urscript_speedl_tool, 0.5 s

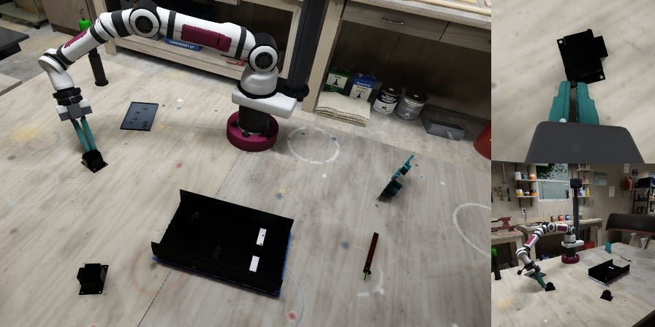R -400 650 652, 27 88 -38, -83 2 -55, 6. Camera 1432, 6 72 69, 100 -8 0

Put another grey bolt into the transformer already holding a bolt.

speedl(in_tool([-0.004, -0.003, 0.007, 0.00, 0.00, 0.00]), a=5)
rq_move(254)
